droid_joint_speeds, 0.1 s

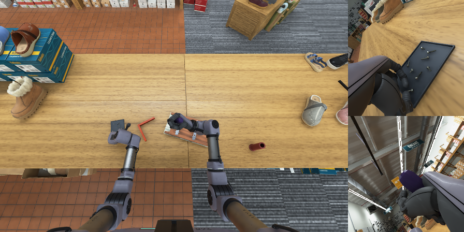R joints 4 -5 89 112 -86 -17, 381 34 1072, -53 83 20, 78 38 49, 0, tips 35 64 103, 21 39 66, 5 38 66, -11 34 63, -26 31 60. L joints -1 1 76 -36 -72 89, 393 374 764, -2 -3 -100, -19 -98 3, 0, tips 16 -35 108, 22 -58 110, 5 -43 74, -11 -40 66, -27 -38 60. Torso joints 558. Base. Head 0 69. Camera 216 0 1645, 36 0 -93, 0 -100 0

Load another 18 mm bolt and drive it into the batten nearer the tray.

[0.00, 0.00, 0.01, 0.00, 0.00, 0.00, 1.00, 0.000, 0.000, 0.000, 0.000, 0.000, 0.000, 0.000, 0.000, 0.000, 0.000, 0.000, 0.000, 0.000, 0.000, 0.000, 0.01, 0.00, -0.07, -0.01, 0.05, 0.04, 1.00, 0.000, 0.000, 0.000, 0.000, 0.000, 0.000, 0.000, 0.000, 0.000, 0.000, 0.000, 0.000, 0.000, 0.000, 0.000, -0.001, 0.000, 0.000, 0.00, 0.00, 0.00]
